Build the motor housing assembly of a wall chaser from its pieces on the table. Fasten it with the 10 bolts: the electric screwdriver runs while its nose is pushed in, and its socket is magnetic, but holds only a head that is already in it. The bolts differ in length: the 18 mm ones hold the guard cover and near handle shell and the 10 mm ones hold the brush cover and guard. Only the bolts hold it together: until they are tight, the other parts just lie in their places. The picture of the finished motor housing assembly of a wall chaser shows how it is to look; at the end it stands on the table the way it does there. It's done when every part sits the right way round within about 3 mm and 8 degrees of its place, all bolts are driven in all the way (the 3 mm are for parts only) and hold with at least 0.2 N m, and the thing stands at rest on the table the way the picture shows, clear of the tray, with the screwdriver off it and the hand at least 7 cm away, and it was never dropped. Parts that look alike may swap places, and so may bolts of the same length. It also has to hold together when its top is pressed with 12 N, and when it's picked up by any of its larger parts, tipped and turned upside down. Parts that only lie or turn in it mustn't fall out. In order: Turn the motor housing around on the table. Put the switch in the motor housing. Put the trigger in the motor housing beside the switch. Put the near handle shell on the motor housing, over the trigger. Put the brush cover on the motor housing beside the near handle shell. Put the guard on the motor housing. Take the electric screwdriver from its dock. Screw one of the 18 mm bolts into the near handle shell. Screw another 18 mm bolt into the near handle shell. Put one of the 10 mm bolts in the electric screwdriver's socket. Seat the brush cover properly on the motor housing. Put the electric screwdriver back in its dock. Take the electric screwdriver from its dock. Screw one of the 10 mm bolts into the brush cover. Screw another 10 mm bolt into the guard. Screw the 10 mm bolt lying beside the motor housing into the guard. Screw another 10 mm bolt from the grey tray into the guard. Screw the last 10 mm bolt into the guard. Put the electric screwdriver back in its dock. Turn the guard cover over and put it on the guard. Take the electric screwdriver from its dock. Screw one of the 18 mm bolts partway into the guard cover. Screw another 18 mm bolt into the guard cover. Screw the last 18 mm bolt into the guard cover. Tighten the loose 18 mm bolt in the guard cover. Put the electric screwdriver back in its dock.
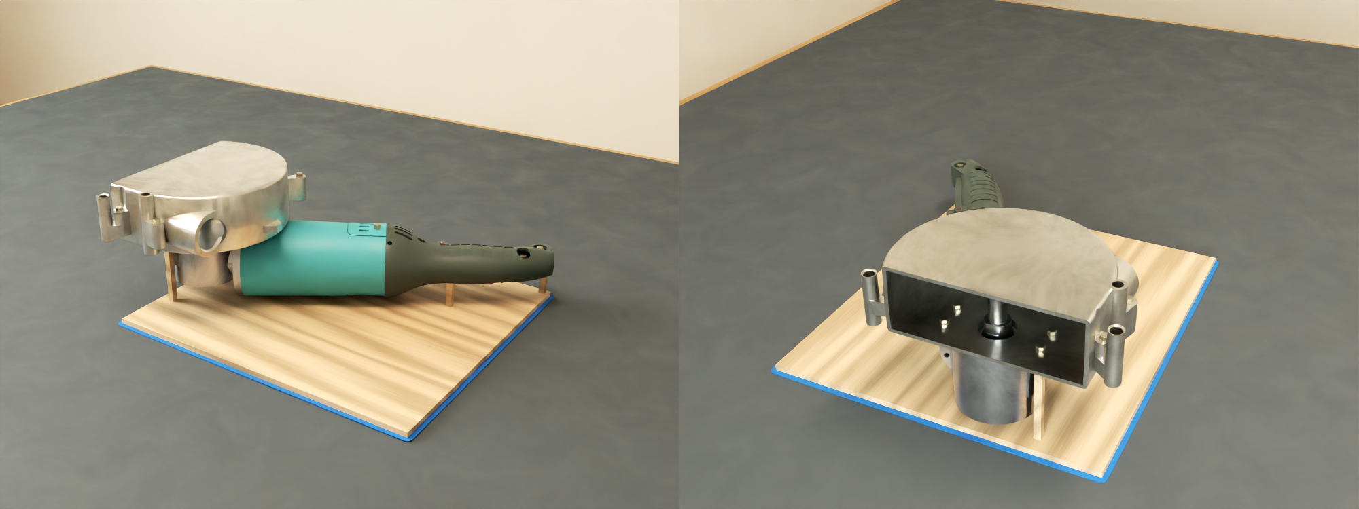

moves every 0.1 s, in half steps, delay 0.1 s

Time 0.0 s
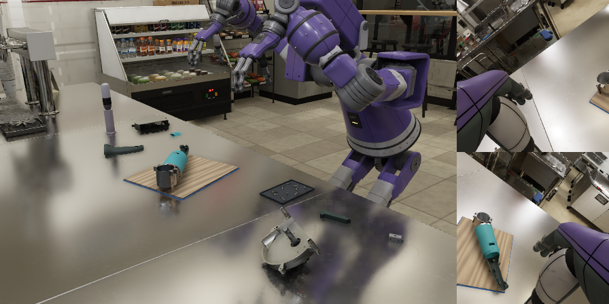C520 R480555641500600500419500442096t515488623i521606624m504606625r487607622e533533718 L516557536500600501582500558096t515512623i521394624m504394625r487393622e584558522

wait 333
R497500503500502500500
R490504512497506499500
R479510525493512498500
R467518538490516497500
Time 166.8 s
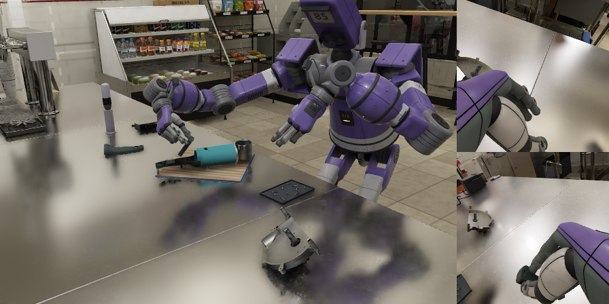C520 R465607570569570482465511407003t516534624i516560625m507545563r490543556e491593648 L536590525451575544540475588032t515477624i524430626m507430625r490460566e632590522

R487514545488472555500 L571478478469526479500
R487514545488472555500 L573478478469526479500
R487516545490474555500 L573478473469526479500
R488518549488472555500 L574478471468526478500
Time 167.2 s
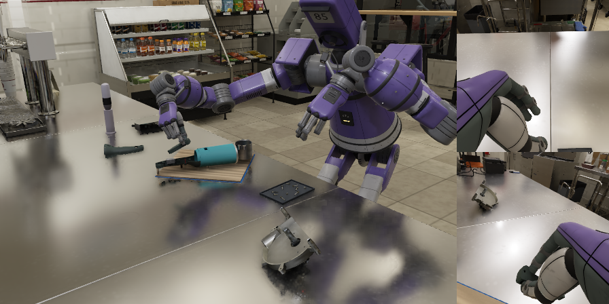C520 R461611580537592486485492402003t516534624i516560625m507545563r490543556e491595660 L552585519472590532555488583032t515477624i524430626m507430625r490460566e641582520

R489518551488472555500 L573480471469526479500
R491530544490476548500 L569480473469526479500
R494548530493482534500 L565482474472524481500
R495554517496488523500 L558486479475522484500
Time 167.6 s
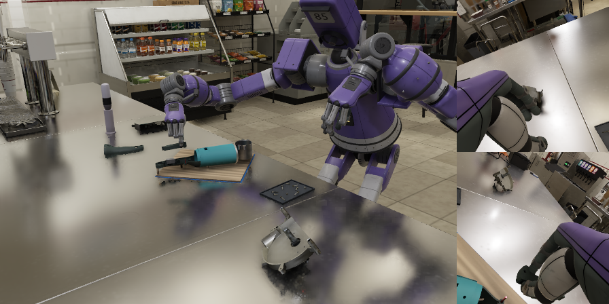C520 R457619590500598482511482402003t516534624i516560625m507545563r490543556e495598677 L571581512493599510570498571032t515477624i524430626m507430625r490460566e654575520

R498542507 L546488485481516488500
R501526502 L529492492488510491500
R500514500 L511496496494504496500
R500508500
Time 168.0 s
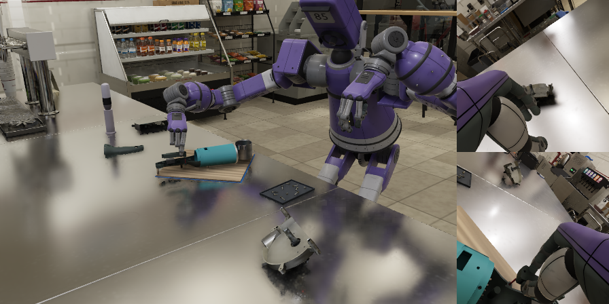C520 R457625591496598481513482403003t516534624i516560625m507545563r490543556e496600679 L578579509499600501576500565032t515477624i524430626m507430625r490460566e658574521

hold
hold
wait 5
Ri502484494
hold
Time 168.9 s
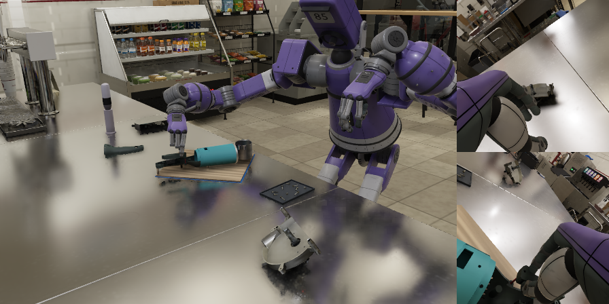C520 R457626591497598481513482403003t516534624i516560625m507545563r490543556e496600679 L578579509500600500576500565032t515477624i524430626m507430625r490460566e658573521

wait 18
Rt501514495
hold
hold
hold
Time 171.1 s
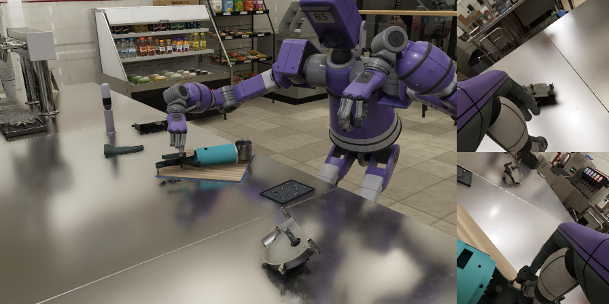C520 R457626591497598481513482403003t516534624i516560625m507545563r490543556e496600679 L578579509500600500576500565032t515477624i524430626m507430625r490460566e658574521

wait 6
R500502500500498500500
R500506500499494503500
R500508500499492503500
hold
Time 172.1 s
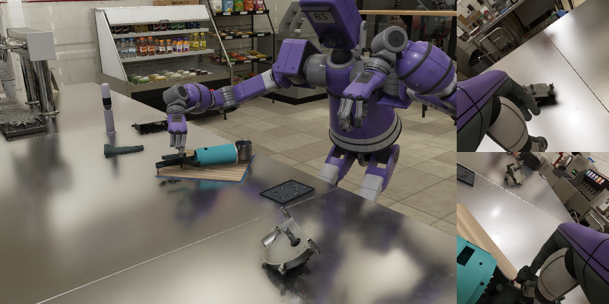C520 R457627591496598481517482403003t516534624i516560625m507545563r490543556e496600679 L578579509500600500576500565032t515477624i524430626m507430625r490460566e658574521

R501502502
R499502503i503483494
R499504503
hold
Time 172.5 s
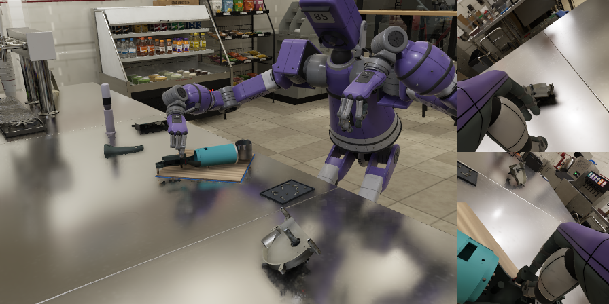C520 R456627592496598481518482403003t516534624i516559625m507545563r490543556e496601679 L578579509500600500576500565032t515477624i524430626m507430625r490460566e658574521

hold
hold
R499502498
hold
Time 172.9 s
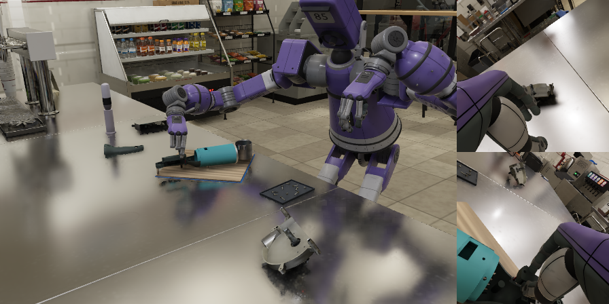C520 R456628592496598481517482403003t516534624i517559625m507545563r490543556e496601679 L578579509500600500576500565032t515477624i524430626m507430625r490460566e658574521

R502500499
R503500501
hold
R499502503
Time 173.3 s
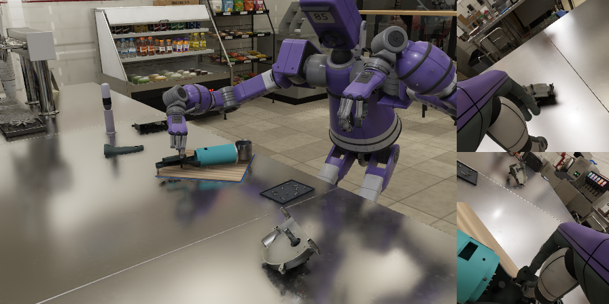C520 R457628592496598481517482403003t516534624i517559625m507545563r490543556e497601679 L578579509500600500576500565032t515477624i524430626m507430625r490460566e658574521

hold
R498500501
R499500498
R501502497
